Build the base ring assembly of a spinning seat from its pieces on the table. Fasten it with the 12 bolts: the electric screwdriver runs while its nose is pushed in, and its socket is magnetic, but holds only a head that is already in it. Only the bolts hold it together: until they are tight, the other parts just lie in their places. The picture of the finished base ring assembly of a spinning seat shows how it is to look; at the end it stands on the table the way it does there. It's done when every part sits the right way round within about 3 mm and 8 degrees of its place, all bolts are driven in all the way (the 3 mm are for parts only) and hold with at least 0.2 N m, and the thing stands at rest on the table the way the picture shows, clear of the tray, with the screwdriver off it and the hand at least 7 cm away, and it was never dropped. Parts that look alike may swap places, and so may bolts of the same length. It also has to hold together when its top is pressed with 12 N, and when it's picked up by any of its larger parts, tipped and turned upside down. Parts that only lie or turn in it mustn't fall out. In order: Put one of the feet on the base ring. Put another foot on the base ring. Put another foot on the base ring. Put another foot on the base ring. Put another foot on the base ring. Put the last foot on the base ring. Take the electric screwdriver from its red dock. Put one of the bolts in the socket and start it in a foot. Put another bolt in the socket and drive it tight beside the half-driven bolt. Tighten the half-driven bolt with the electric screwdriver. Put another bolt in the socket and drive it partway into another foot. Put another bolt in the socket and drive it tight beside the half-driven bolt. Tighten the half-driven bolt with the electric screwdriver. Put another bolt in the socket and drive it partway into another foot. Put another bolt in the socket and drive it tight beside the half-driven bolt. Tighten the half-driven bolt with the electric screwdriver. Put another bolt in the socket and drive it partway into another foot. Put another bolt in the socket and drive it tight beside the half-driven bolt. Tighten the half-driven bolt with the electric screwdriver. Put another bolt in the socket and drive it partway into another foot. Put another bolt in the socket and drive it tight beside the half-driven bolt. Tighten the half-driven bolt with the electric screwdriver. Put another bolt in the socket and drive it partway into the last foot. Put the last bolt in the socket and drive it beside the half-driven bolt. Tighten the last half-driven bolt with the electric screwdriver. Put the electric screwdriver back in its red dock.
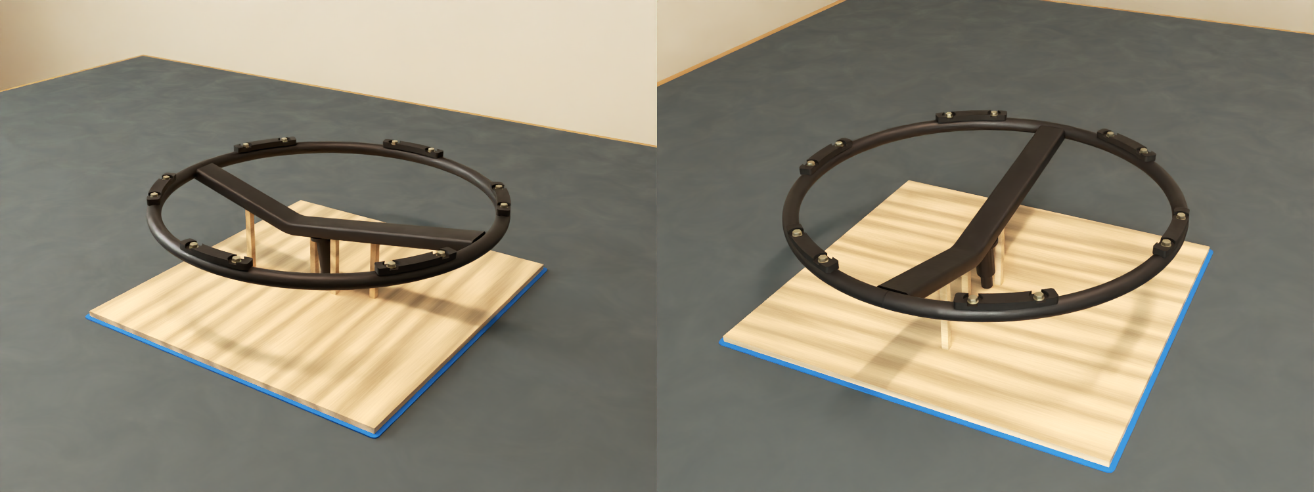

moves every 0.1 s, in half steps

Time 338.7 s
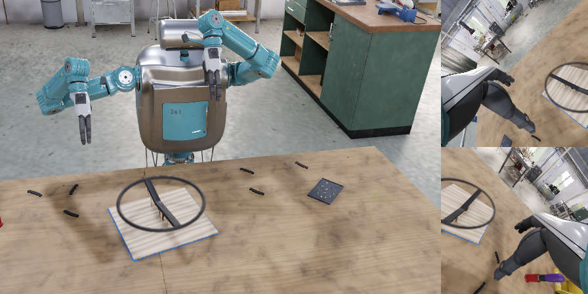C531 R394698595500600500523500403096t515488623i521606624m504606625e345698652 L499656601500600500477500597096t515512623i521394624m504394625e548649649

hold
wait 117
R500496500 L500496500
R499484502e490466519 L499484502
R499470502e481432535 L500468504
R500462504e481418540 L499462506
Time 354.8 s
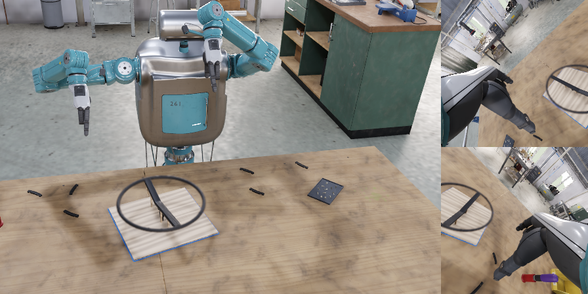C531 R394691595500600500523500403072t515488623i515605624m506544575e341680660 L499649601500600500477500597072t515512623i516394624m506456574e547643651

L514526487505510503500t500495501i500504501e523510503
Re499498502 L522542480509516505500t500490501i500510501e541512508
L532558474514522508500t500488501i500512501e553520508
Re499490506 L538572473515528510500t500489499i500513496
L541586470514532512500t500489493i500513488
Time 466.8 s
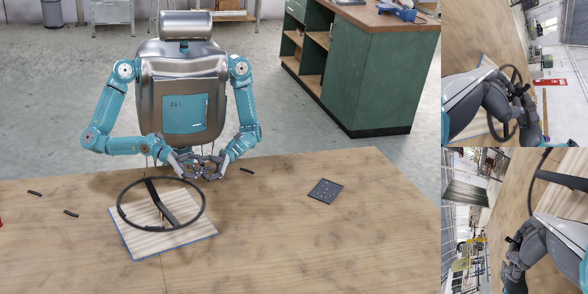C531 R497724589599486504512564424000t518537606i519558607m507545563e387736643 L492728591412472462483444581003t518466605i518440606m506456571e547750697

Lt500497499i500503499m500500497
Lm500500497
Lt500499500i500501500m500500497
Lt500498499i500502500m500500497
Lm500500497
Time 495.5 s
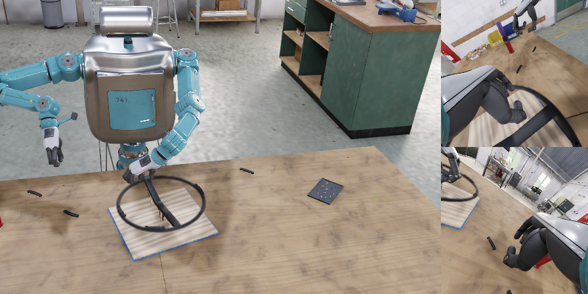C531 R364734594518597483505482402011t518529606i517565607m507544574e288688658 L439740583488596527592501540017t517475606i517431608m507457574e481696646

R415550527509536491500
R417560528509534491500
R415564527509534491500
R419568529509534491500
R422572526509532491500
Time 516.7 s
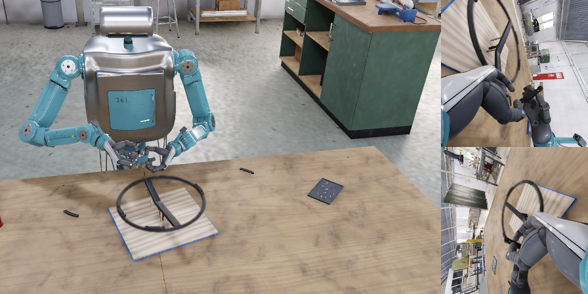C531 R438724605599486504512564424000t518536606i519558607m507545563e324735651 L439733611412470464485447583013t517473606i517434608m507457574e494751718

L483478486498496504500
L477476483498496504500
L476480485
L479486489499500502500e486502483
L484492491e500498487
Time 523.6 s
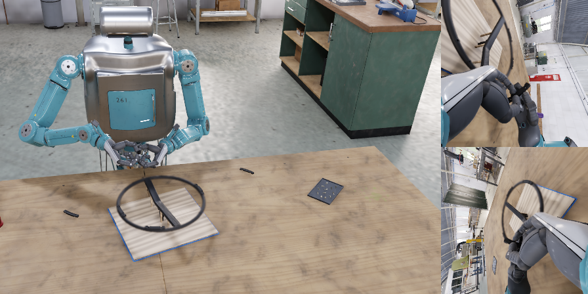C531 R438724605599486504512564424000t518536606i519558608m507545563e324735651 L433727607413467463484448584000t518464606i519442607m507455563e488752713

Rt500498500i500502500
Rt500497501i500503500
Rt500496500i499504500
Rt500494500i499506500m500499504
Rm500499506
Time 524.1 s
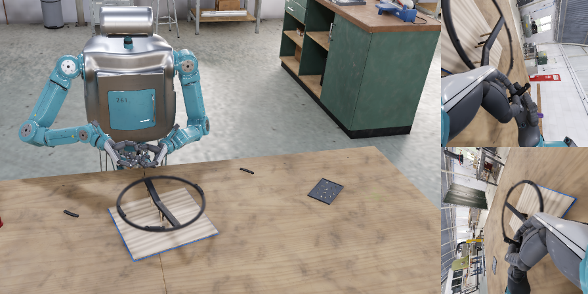C531 R438724605599486504512564424007t518532606i518563608m507545563e324735652 L433727607413467463484448584000t519464606i519442607m507455563e488752713

Rm500500506
Rm499500506
R497500501m499500505
R491500500m500499504 L502500501
R480502498t499499500m500500502 L504502502
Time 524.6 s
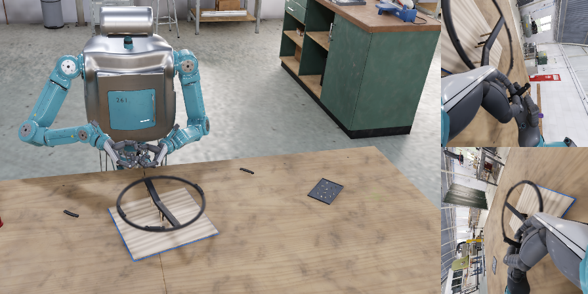C531 R437724605599486504512564424011t518529606i518566608m506544573e323735652 L433727607413467463484448584000t519464606i519442607m507455563e488752713

R467506498m500500502e462478502 L505502503
R454510496499500506500m500500501 L495496504500504500500
R446512491496498512500 L478484504502510501500
R443516487494498519500 L455472503504518502500
R444524481494498528500 L431460501504524502500e500490445
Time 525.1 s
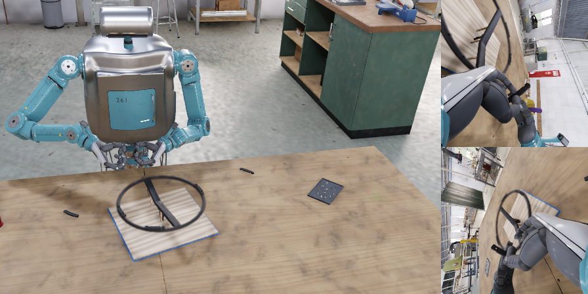C531 R425727603600495505507562422012t517528606i518566608m506543574e311726652 L429724608411466469491447584000t519464606i519442607m507455563e488752710

R446528478493498535500 L414452503504528500500e507484429
R445530475490498535500 L409448508505530498500e510476419
R445530475489498537500 L406448515505532496500e509470412
R447530476491498538500 L404452518507532492500e514456403
R450530475491496538500 L405460524507532488500e518444399
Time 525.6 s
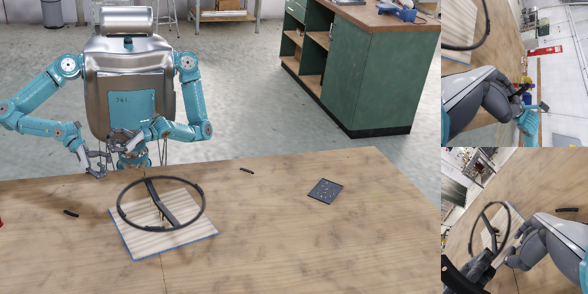C531 R410736597596528505489555417012t517528606i518566608m506543574e303714649 L404711611405469493513443581000t519464606i519442607m507455563e490745688

R450530475491496538500 L412468532507532483500e508440405
R448530474491498538500 L419480536507532479500
R449528477491498538500 L426488535507530474500
R449530477491498538500 L435498533506526472500
R450530475491498538500 L444510531505524469500
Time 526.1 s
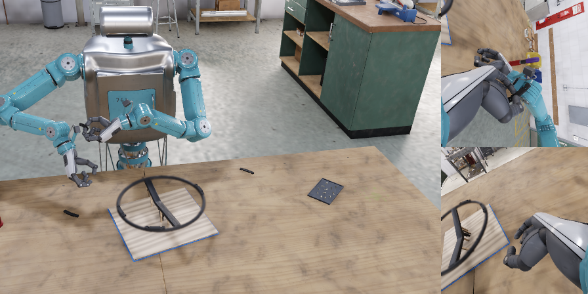C531 R396746590581559503474540412012t517528606i518566608m506543574e301708647 L382707621402488518521434572000t519464606i519442607m507455563e487732667

R452530476491498538500 L455520528505520466500
R454528475491498538500 L466524525503516465500
R454530475491498538500 L478530520502512462500
R453530473489498537500 L487538516500510462500
R452532472489498537500 L496544507500506462500
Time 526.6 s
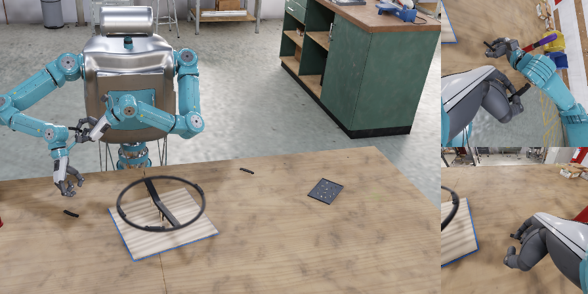C531 R383755583555583498465521409012t517528606i518566608m506543574e302707645 L374716627407519531508427567000t519464606i519442607m507455563e480722657

R451532473491498538500 L505546498499504461500e493456471
R453530477492498536500 L515548492497502460500e504442468
R460528481492498532500 L523548487496498461500
R468522487493498526500 L531548480493494462500e500460479
R477516492495500518500 L536546476491492461500
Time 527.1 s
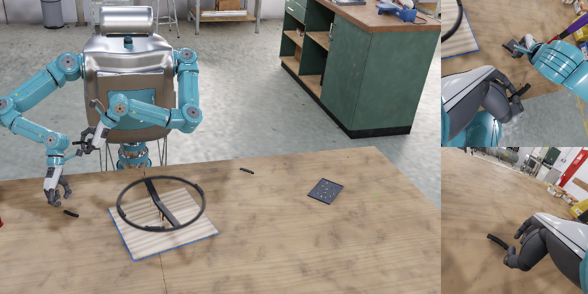C531 R370763577528596492464503407012t517528606i518566608m506543574e304708644 L379730625419551530482430569000t519464606i519442607m507455563e480710651

R488508493497500510500 L543540471490492463500e504450480
R495504497 L549536468490490463500
L556530460490486465500
L559526454487486466500e503468490
L561520454486486467500
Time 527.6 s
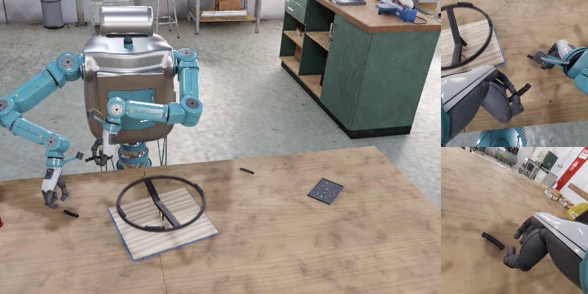C531 R368764576524597490464500407012t517528606i518566608m506543574e304708644 L393740615438577517454447571000t519464606i519442607m507455563e481700647

L565512451484482466500
L567504448483482468500
L570500447482482470500
L571496448482480470500
L573488449481480472500e507468495
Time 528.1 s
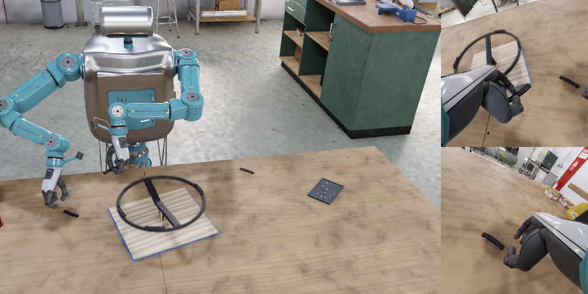C531 R368764576524597490464500407012t517528606i518566608m506543574e304708644 L413742600462592495430475567000t519464606i519442607m507455563e482693645

L571484452480480473500
L567488457481482476500
L551496464484486482500
L535506473489490487500
L519512485493494492500
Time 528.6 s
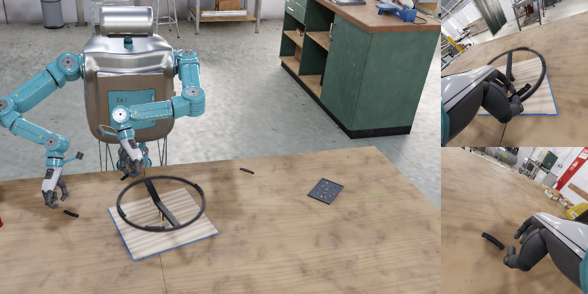C531 R368764576524597490464500407012t517528606i518566608m506543574e304708644 L429741589482596477419498558000t519464606i519442607m507455563e484689645

L506514494
L500510500
L497506501
hold
L500500500
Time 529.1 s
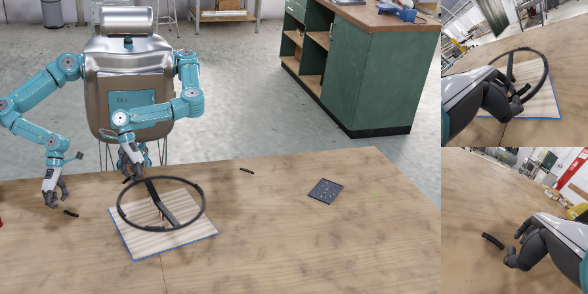C531 R368764576524597490464500407012t517528606i518566608m506543574e304708644 L430743588483596476418500557000t519464606i519442607m507455563e483690645

hold
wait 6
Lt500496499
hold
hold
Lt500495498
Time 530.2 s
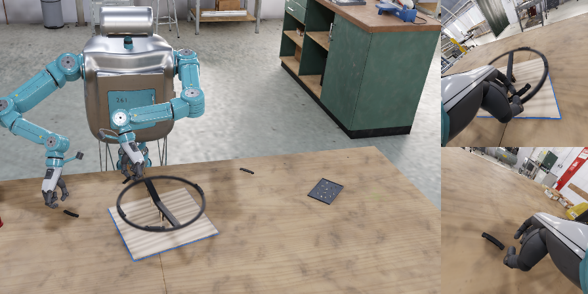C531 R368764576524597490464500407012t517528606i518566608m506543574e304708644 L430743588483596476418500558000t519464606i519442607m507455563e483690645

hold
Li500505497
hold
hold
hold
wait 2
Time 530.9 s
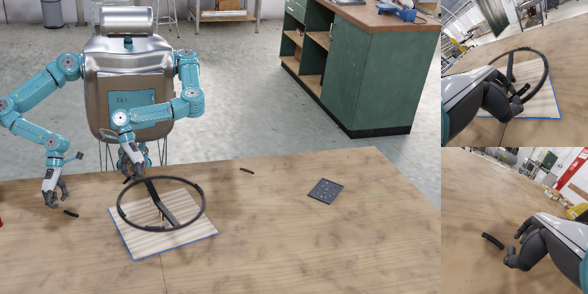C531 R368764576524597490464500407012t517528606i518566608m506543574e304708644 L430743588483596476418500558000t519464607i518442607m507455563e483690645

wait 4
Li501505498
hold
hold
Lt500494497
hold
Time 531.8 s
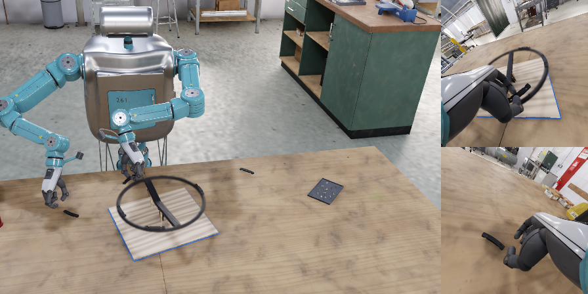C531 R368764576524597490464500407012t517528606i518566608m506543574e304708644 L430743588483596476418500558000t519464607i519442607m507455563e483690645

hold
hold
hold
L500504500
L498508499
L498512499500502500500
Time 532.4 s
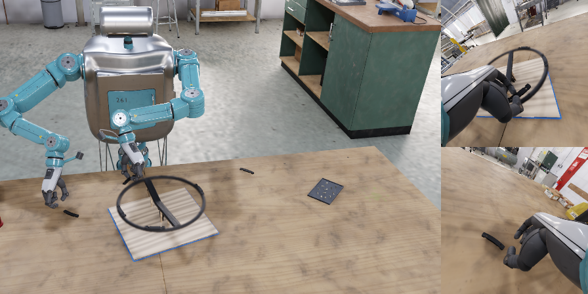C531 R368764576524597490464500407012t517528606i518566608m506543574e304708644 L430743588483596476418500558000t518464607i519442607m507455563e483691645

L500512500500504500500
L503512499
L502510501498502499500
L500512500499502497500
L500512500501502498500
